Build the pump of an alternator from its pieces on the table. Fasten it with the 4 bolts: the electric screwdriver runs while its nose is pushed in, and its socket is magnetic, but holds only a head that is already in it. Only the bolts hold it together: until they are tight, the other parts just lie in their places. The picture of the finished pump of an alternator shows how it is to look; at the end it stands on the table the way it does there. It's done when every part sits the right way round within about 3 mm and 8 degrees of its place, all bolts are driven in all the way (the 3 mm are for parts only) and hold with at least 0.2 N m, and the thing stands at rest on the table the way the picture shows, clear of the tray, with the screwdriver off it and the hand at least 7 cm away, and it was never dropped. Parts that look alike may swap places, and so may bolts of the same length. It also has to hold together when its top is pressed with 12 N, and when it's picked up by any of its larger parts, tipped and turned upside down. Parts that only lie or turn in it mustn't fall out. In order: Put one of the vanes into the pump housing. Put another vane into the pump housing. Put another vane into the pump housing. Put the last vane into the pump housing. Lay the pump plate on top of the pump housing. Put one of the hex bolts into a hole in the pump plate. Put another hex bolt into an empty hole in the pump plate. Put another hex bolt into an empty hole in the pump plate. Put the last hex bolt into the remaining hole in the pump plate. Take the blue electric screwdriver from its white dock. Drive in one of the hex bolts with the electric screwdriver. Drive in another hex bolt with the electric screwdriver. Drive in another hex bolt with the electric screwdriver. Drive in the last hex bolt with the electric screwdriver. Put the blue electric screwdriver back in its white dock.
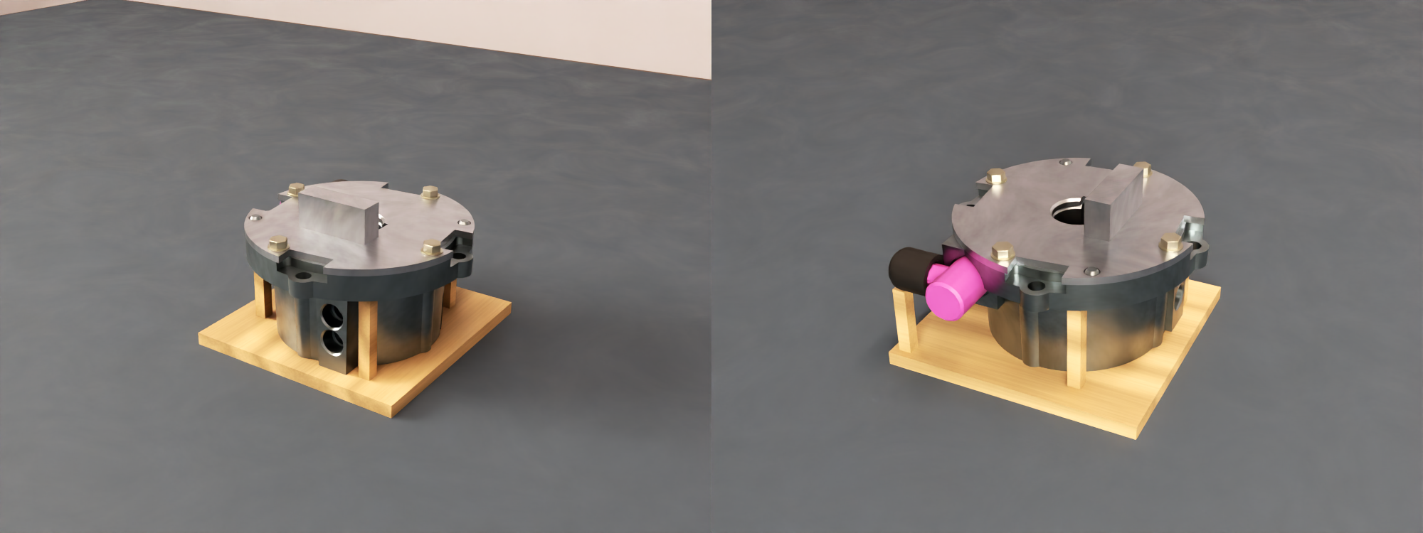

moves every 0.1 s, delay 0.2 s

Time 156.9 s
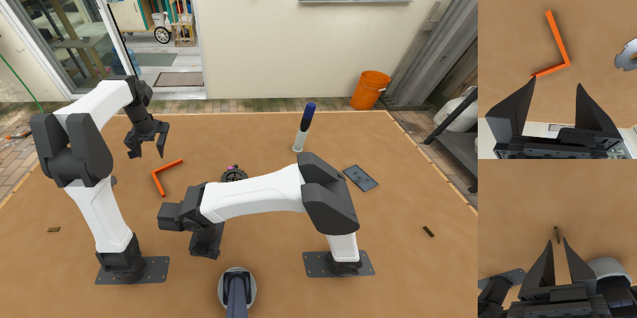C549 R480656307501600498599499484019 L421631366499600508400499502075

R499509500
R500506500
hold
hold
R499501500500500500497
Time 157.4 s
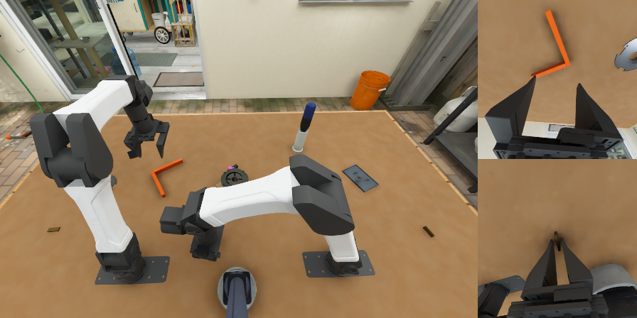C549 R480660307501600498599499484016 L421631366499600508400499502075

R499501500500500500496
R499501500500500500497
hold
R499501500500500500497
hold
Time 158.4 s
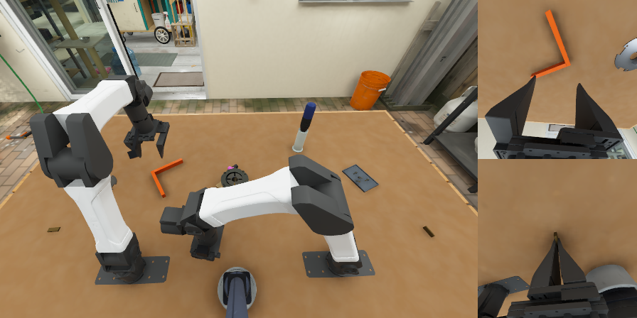C549 R480660307501600498599499484003 L421631366499600508400499502075

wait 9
R501500500500501500500
R501499500500503499500
R501498500500508499500
R501498500500514499500
R501498500500521499500
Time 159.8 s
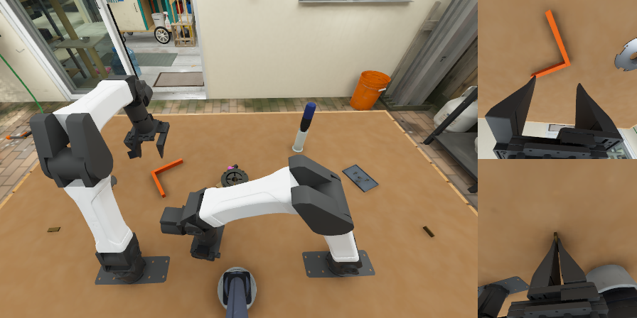C549 R480660307501600498598499482004 L421631366499600508400499502075

R501499500500527498500
R501499501500529498500
R501500500500526498500
R500501500500519499500
R499502500500511500515
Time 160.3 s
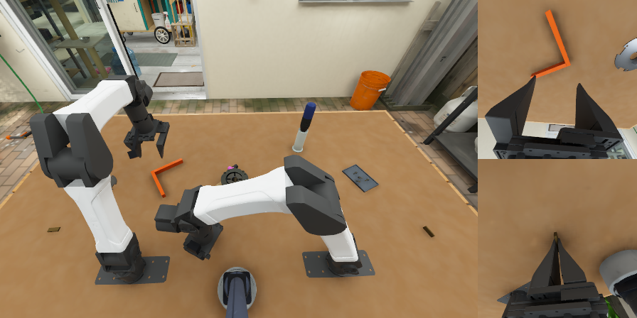C549 R480659307500600499585499448004 L421631366499600508400499502075

R499502501500505500503
R499503500
R499502500500501500497
R499502500500501500508
hold
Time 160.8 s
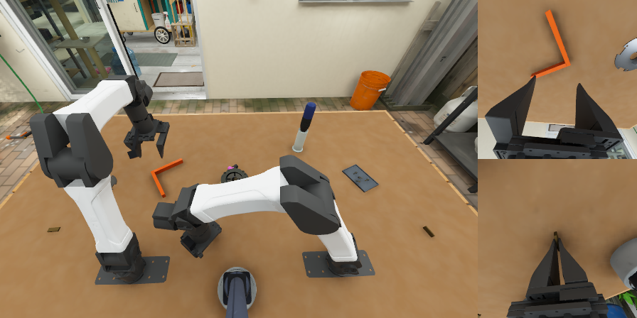C549 R480660307500600499578499437005 L421631366499600508400499502075

R499501500500501501505
hold
hold
hold
hold
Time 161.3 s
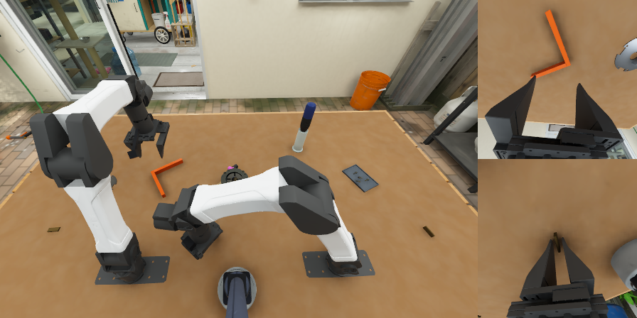C549 R480660307500600498577499437018 L421631366499600508400499502075

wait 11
R499498500
R499494501
R500489501499500502505
R500481501496500505500
R500475501492500509500
R499472500487500514500
R498471499482500519503
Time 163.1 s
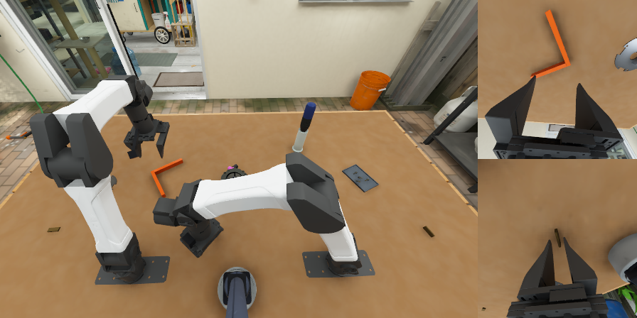C549 R480655307494600494577500436023 L421631366499600508400499502075

R498474500479499522500
R499480501477499523500
R500489501476499522500
R500498501476499520500
R500507501479499517500
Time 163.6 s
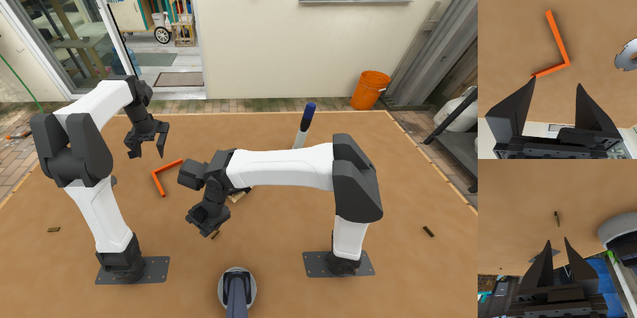C549 R480645308465586462577503436026 L421631366499600508400499502075

R499512501483500513505
R499512501489500508500
R499510501494500504500
R499506500497500502497
hold
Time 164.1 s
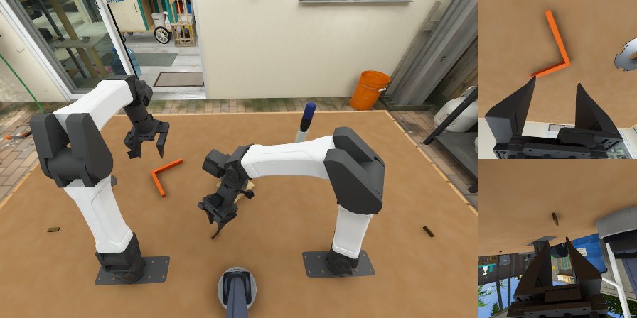C549 R481649308452567443577500436031 L421631366499600508400499502075

hold
R499500500500499501508
hold
hold
hold
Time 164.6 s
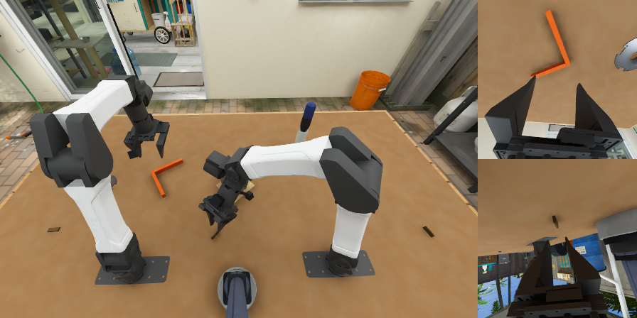C549 R481650308452566442577501437029 L421631366499600508400499502075

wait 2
R499500499499500500503
hold
R499499500499500500497
hold
R500499499
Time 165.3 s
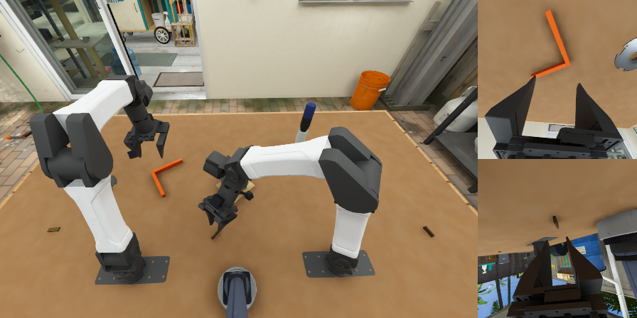C549 R480650308452566442577500437029 L421631366499600508400499502075

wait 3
R500500499500500500503
hold
R500500499500500500497
hold
hold
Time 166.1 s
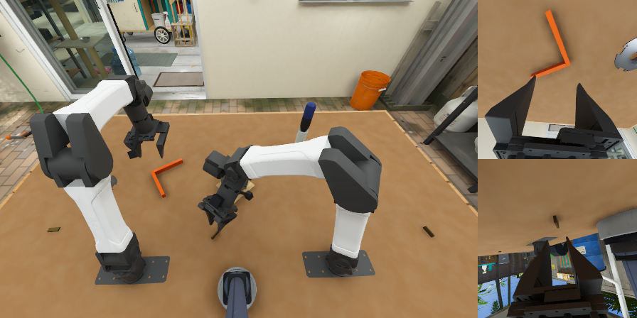C549 R480650308452566442577500437032 L421631366499600508400499502075

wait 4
R500500500500500500503
hold
hold
R500499500500500501497
hold
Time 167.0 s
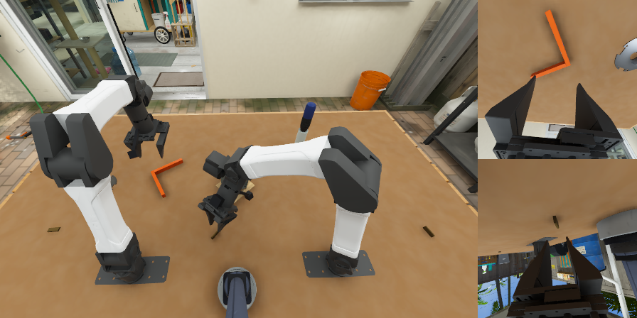C549 R480650308452566442577500437032 L421631366499600508400499502075

hold
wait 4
R499499500500500500503
hold
R499499500500500500497
R500500500
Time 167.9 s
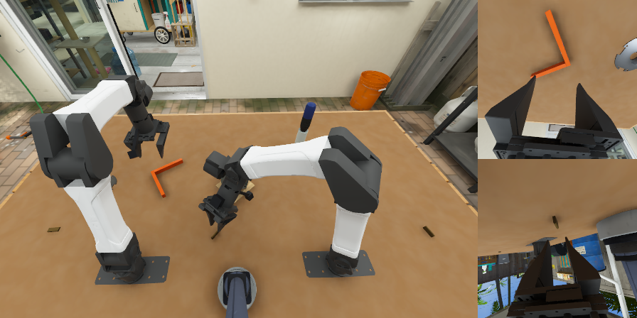C549 R480650308452566442577500437032 L421631366499600508400499502075

hold
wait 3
R500500500499500500503
hold
R500500499500500500497
hold
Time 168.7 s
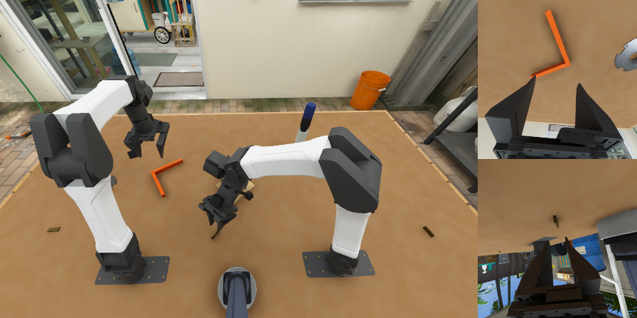C549 R480650308452566442577500437032 L421631366499600508400499502075

hold
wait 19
R500501500500500500497
R501503500
R501507500500499500500
R501511500500499500497
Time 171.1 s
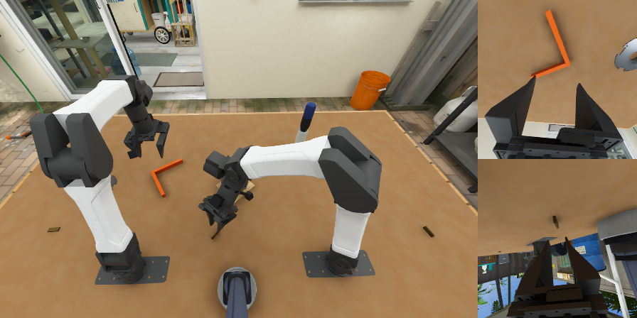C549 R480651308452566442577500437025 L421631366499600508400499502075

R500515500
R500517501500499500497
R500516501
R499512500500499501497
R499507500
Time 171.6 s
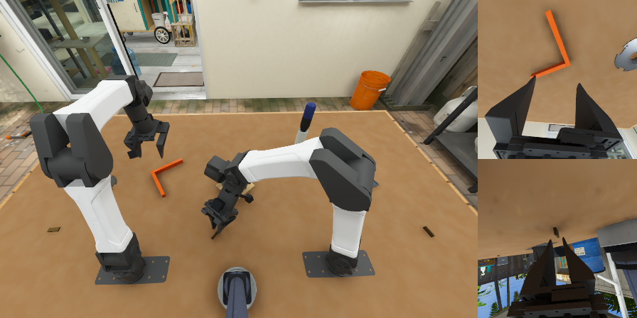C549 R481657308454566441578499438019 L421631366499600508400499502075

R499504500500499501497
hold
hold
R500500500500500500497
hold
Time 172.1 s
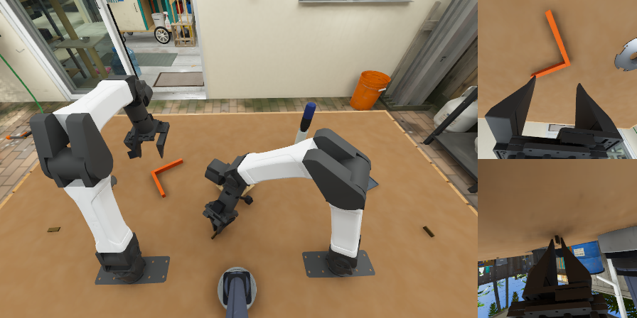C549 R481659308454566441579500438013 L421631366499600508400499502075

R500501499500500500497
hold
R500500500500500500497
hold
R500500500
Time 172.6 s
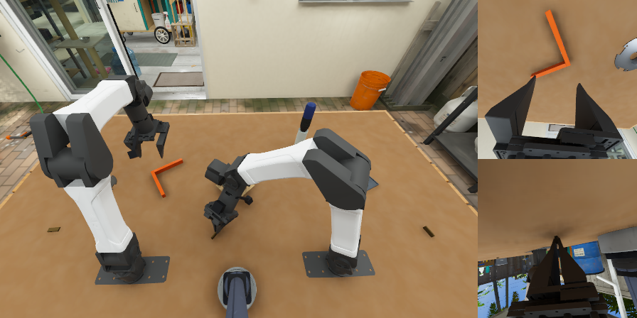C549 R481659308454566441579500438003 L421631366499600508400499502075

hold
hold
R500500500500500500507
hold
hold
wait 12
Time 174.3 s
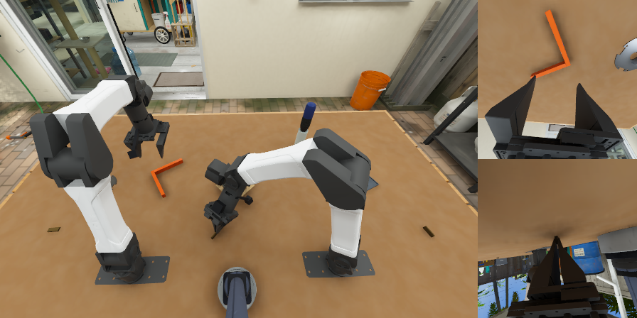C549 R481659308454566441579500438004 L421631366499600508400499502075

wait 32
R500499500
R501496500
R503493501502500498500
R506490503505501495500
R510489507510502491500
R515490510515503487500
R520491513520504483500
R524493516523504479500
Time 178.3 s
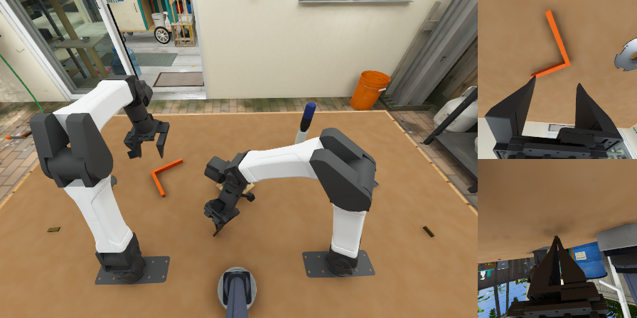C549 R484656310458574448577499437004 L421631366499600508400499502075

R526495517525504477500
R526497518526504476500
R526497518526503476500
R527496517526501476500
R527495516525500477500
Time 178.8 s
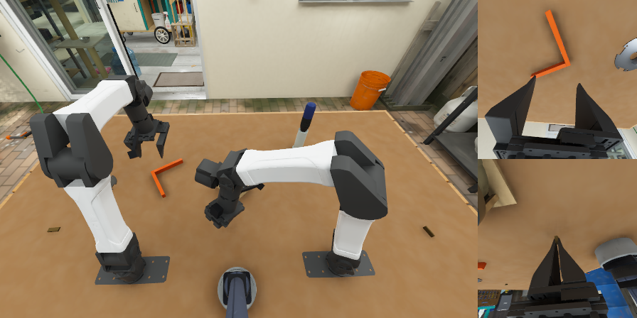C549 R494652317484597484573500431004 L421631366499600508400499502075

R526494517526499477500
R524493517525498477500
R523493517525497476500
R522493516524496477500
R518495514521495480500
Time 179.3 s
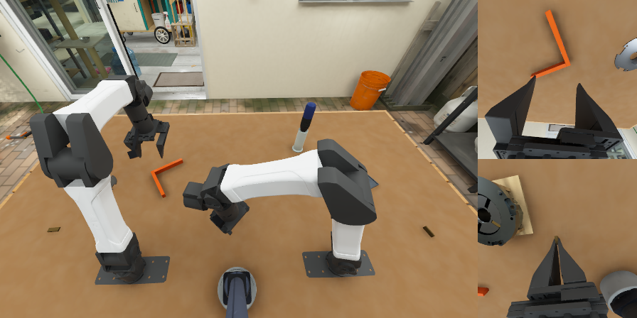C549 R505649325520595525574502433004 L421631366499600508400499502075

R514497511516495483500
R510499507511497488500
R507501504507498492500
hold
hold
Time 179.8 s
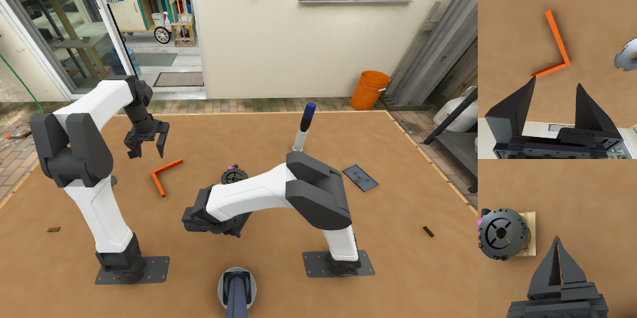C549 R511648330540577550578500437004 L421631366499600508400499502075

hold
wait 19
R501501500
R501505500500500500500
R500509500499500500500
R500513500498500500500
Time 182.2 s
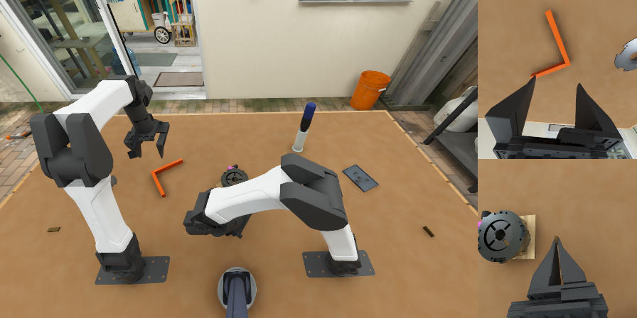C549 R512649330541575551578499438004 L421631366499600508400499502075

R500515500
R499515500
R499513500499500501500
R499509500
R499505499499500500514
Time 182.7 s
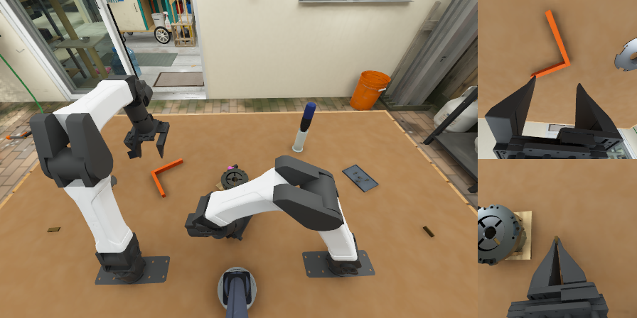C549 R512654330541576551578499438004 L421631366499600508400499502075

R499504499499500500505
hold
hold
R500501500499500500510
hold
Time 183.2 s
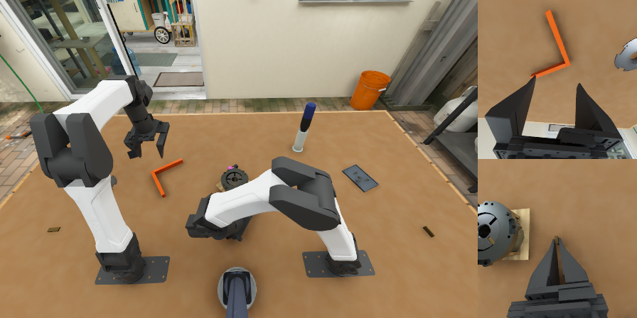C549 R511655330541576550578499438008 L421631366499600508400499502075

R500498499499500500505
R501494499
R501489499497500501500
R501486499494501502500
R501486499488502504500
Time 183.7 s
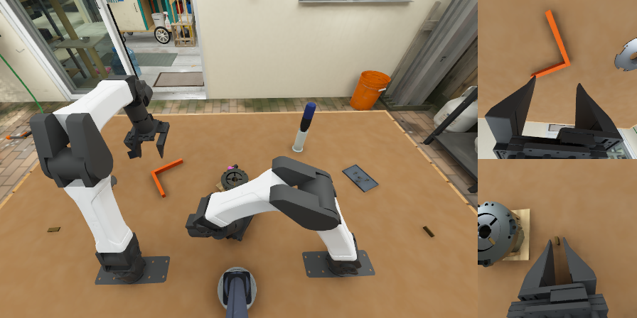C549 R512654330541576550578499438021 L421631366499600508400499502075

R501488498481502506500
R501491498475502509500
R500495497471502512500
R500497497469502515500
R499497497469502518500
